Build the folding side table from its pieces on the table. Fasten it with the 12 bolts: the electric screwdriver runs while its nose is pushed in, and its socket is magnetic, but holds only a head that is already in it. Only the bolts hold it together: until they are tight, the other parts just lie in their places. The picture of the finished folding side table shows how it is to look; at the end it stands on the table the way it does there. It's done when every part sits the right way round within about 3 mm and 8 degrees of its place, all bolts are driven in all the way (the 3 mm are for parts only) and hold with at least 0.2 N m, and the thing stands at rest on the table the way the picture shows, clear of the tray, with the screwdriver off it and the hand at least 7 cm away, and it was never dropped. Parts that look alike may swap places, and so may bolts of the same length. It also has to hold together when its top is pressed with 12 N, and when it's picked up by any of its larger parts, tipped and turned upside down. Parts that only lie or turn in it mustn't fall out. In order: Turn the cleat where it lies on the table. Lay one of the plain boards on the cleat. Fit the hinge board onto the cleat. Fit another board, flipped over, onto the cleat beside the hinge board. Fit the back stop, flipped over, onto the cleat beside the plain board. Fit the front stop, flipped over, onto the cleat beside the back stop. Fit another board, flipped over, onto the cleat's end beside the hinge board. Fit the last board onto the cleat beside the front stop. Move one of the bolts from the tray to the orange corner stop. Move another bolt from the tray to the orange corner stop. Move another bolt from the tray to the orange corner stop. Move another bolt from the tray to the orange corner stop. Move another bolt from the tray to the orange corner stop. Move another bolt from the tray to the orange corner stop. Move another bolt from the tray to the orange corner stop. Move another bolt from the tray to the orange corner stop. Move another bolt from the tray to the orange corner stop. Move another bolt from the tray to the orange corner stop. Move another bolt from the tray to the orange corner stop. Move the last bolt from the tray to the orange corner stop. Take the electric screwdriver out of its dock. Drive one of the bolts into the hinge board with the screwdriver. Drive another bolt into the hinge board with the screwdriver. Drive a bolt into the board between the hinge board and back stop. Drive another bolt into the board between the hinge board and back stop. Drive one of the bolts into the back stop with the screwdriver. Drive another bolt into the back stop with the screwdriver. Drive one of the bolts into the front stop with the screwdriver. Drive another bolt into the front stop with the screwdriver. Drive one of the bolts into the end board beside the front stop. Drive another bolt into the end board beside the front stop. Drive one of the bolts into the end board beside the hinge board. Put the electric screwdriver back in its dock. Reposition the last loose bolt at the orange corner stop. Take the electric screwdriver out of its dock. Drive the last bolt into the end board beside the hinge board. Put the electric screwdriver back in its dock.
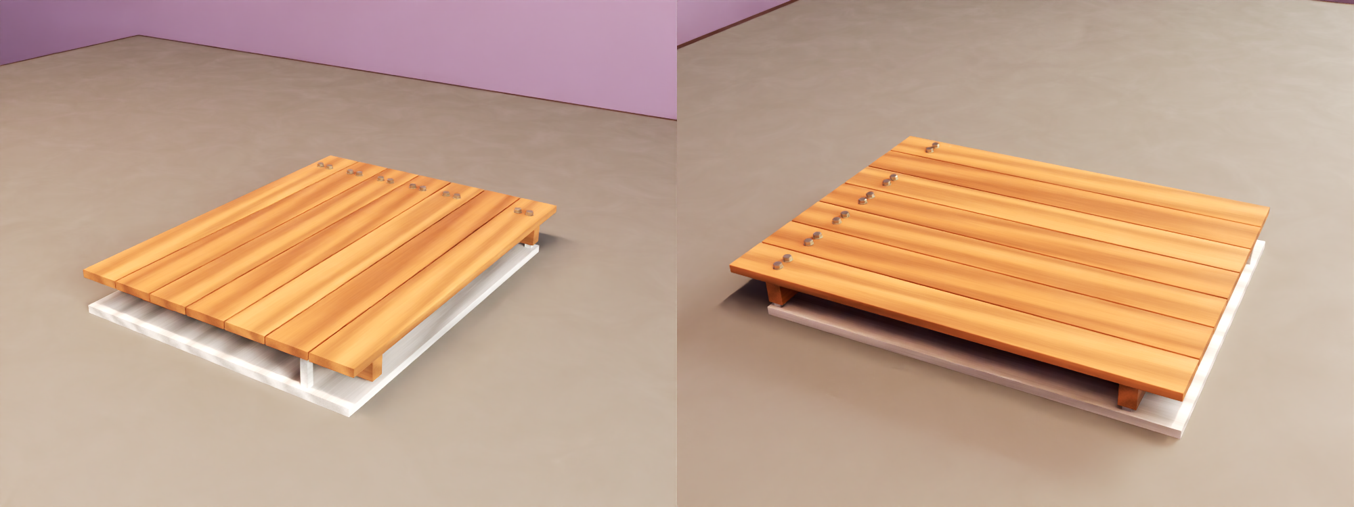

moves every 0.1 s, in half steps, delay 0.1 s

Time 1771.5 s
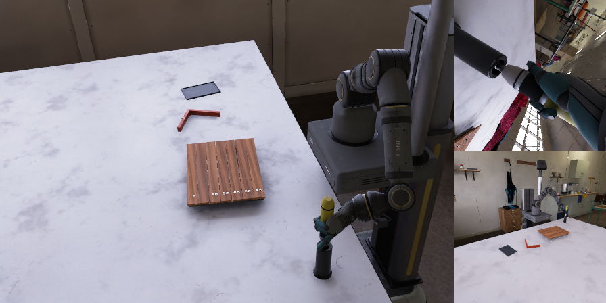C538 R537728469430538560437505423000t557580565i517526562m504523552e587653520

R500512502
R498514502
R498514502
R498514500
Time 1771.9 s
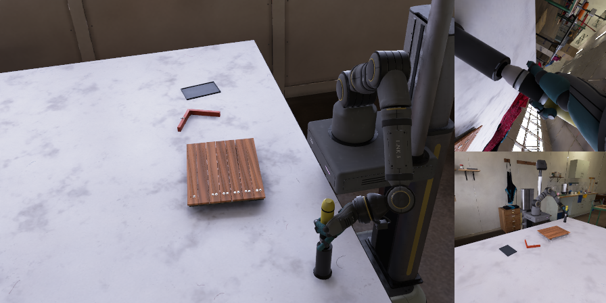C538 R537729469430538560437505423000t557580565i517526562m504523552e587654520

R498514500
R498514500
R498514502
R498514500
